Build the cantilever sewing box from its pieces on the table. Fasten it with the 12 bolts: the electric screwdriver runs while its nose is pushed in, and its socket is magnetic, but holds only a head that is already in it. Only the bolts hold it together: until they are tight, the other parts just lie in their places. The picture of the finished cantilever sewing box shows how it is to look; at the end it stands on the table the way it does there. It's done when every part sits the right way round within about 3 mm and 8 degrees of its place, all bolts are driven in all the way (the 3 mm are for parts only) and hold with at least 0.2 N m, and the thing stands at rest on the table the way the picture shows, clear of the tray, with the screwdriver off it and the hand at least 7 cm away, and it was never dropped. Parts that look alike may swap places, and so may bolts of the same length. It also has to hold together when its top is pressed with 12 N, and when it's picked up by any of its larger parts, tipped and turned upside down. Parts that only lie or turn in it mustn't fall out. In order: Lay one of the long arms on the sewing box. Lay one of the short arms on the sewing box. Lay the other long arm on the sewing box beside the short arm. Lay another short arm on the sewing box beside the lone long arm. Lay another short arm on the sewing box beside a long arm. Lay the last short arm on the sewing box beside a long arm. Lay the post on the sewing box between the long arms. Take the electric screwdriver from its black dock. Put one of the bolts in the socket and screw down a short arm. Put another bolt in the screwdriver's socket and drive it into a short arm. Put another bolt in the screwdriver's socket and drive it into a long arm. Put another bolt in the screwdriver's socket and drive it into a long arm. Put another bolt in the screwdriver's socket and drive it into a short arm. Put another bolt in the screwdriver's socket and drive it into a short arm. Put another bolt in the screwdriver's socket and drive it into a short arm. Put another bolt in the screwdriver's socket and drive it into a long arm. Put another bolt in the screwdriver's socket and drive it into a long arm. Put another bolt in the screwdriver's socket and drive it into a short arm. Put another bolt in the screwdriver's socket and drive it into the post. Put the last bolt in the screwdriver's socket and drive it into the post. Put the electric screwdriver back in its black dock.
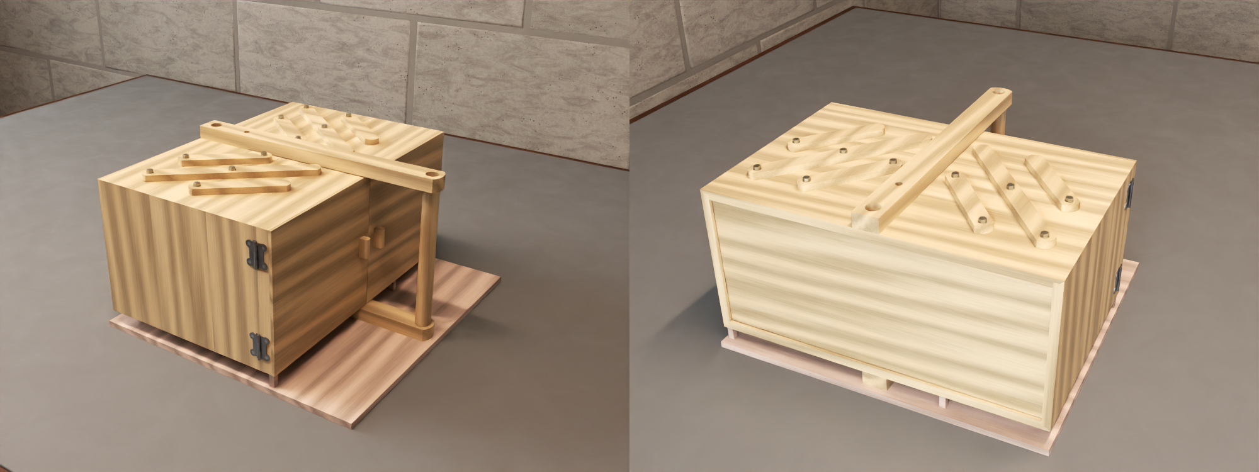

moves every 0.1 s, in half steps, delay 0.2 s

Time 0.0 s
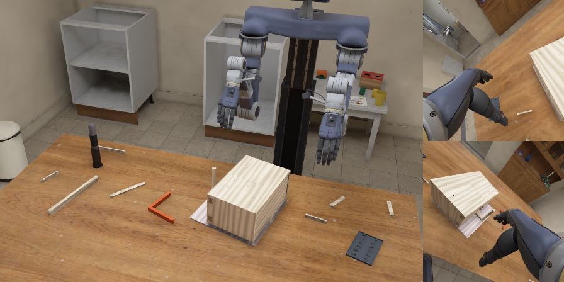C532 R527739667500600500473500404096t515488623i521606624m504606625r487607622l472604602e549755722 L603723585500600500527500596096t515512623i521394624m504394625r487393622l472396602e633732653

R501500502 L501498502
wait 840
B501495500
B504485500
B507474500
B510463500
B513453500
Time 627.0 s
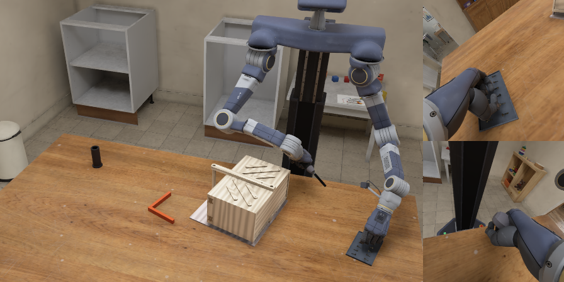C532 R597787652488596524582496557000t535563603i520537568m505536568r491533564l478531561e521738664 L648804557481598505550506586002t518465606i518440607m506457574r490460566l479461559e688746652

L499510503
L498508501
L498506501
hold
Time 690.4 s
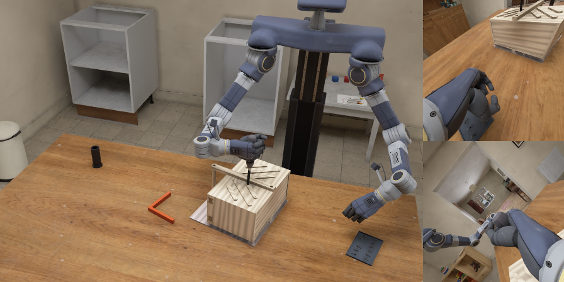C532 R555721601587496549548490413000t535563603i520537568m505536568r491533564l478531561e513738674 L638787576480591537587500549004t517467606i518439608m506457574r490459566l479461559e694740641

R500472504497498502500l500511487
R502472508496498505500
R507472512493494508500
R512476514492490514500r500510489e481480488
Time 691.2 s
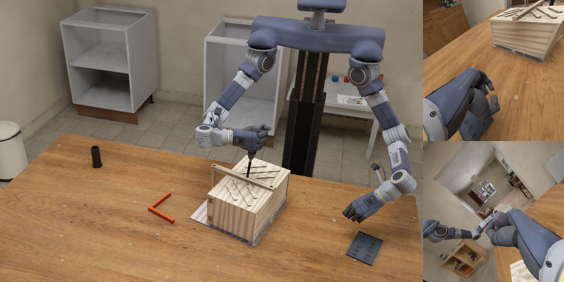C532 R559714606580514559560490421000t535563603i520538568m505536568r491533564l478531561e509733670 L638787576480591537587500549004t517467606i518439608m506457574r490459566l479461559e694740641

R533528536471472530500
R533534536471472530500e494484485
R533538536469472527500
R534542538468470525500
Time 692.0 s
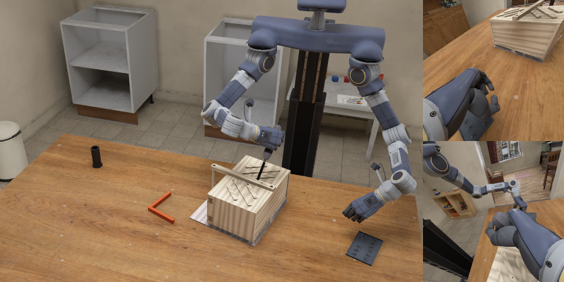C532 R572733623534567566591493460000t535563603i520538568m505536568r491533564l478531561e509730666 L638787576480591537587500549004t517467606i518439608m506457574r490459566l479461559e694740641

R538554545468464512500r498510489
R536558546468464509500
R536560546471464505500
R536562546471462503500l499510485e515518510
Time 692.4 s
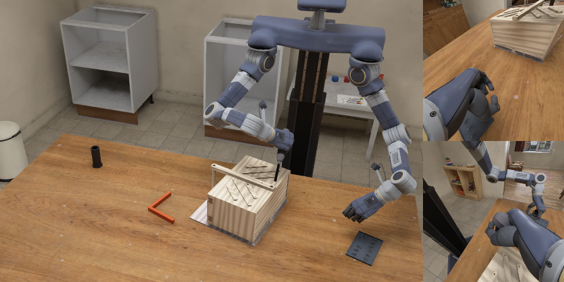C532 R578745631513582556599495484000t535563603i520538568m505536568r491533564l478531561e511732666 L638787576479591537587500549004t517467606i518439608m506457574r490459566l479461559e694740641

R536564546472462500500
R536566546476462498500r499510489
R533566545482460497500i502507491
R531566545485460497500e516512504
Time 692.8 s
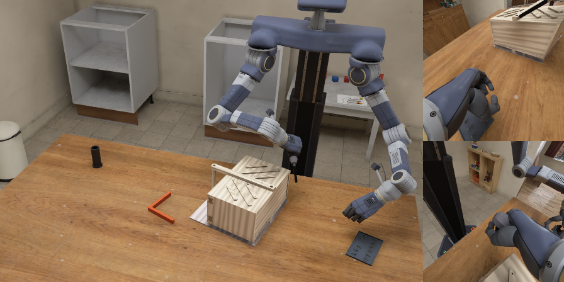C532 R586761640498592540599496514000t535563603i520537568m505536568r490533564l478531561e515737668 L638787576479591537587500549004t517467606i518439608m506457574r490459566l479461559e694740641

R528568539486462496500
R526568536491466496500
R521558527494470497500i501507491
R514544520495476499500
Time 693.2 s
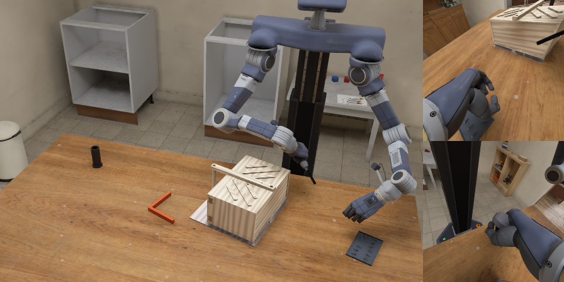C532 R593779650489595528589497546000t535563603i521537568m505536568r491533564l478531561e521741669 L638787576479591537587500549004t517467606i518439608m506457574r490459566l479461559e694739641

R508528514496484498500
R505514509498492497500
R503506505m501508491
Ri500507491l500510486
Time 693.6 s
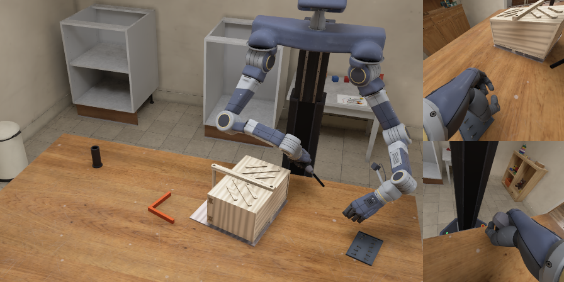C532 R595786652486596525582497558000t535563603i520537568m505536568r491533564l478531561e523742668 L638787576479591537587500549004t517467606i518439608m506457574r490459566l479461559e694739641

R498498501497500499500
R498496501r499510489
Rm500507491
hold
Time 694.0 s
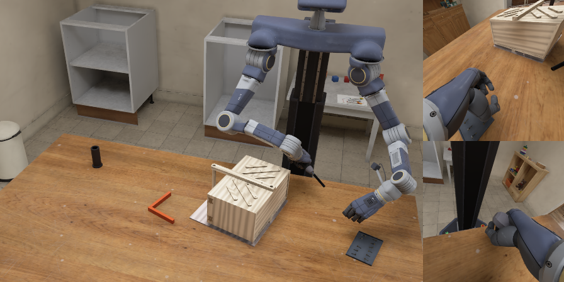C532 R595787652486596524581497558000t535563603i520537568m506536568r491533564l478531561e524742668 L638787576479591537587500549004t517467606i518439608m506457574r490459566l479461559e694739641

R499498503499500498500
Rm499508491
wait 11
Rm500508491
Rr500510489
hold
hold
Ri501508491
hold
Rr499510489l499510485
hold
hold
hold
hold
Rr498510489
hold
hold
hold
Rl500511485
hold
hold
hold
hold
hold
hold
Rm500508492r499510489
hold
hold
hold
hold
hold
hold
Rl499510486
Rm500508491
hold
Rr500510488
hold
hold
hold
Rr499510489
hold
hold
hold
hold
hold
Rr498510489
Ri502507491
hold
hold
hold
Ri501508491
hold
hold
hold
hold
Ri500508491
hold
Rr499511489
hold
hold
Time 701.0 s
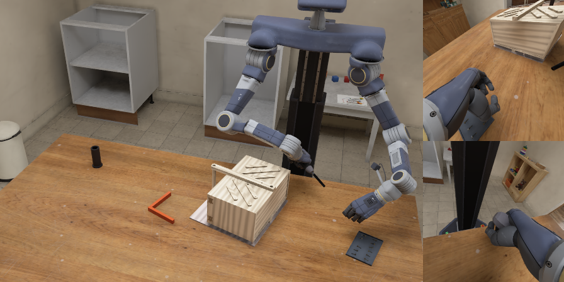C532 R595787653487596525581496558000t535563603i520537568m505536568r491533564l478531561e524742668 L638787576479591537587500549004t517467606i518439608m506457574r490459566l479461559e694739641

hold
hold
hold
hold
hold
hold
hold
Ri501508491
Rl500511485
hold
hold
Rm499507491
hold
hold
hold
hold
hold
hold
Rm500508491
Rl499510486
hold
hold
Ri502508491
Rr499511489
hold
hold
hold
Ri501508491m500508491
hold
hold
hold
Ri500508491
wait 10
Ri501508491 L500498500497496499500
L500500496496488498500t501502500i500499500
L500502493496478498500
L502504487494470497500t500501500
L502506480490460494500
